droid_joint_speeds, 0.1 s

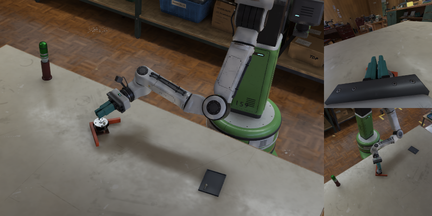R joints 0 36 94 105 36 -75 105, 669 -480 102, 84 -49 -24, -51 -86 0, 8. Torso joints 453. Base. Camera 1990 243 1349, -73 -26 -63, -36 93 5

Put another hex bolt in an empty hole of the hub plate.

[0.12, -0.04, -0.05, -0.20, 0.08, 0.08, -0.12, 1.00, 0.000, 0.000, 0.000, 0.00]
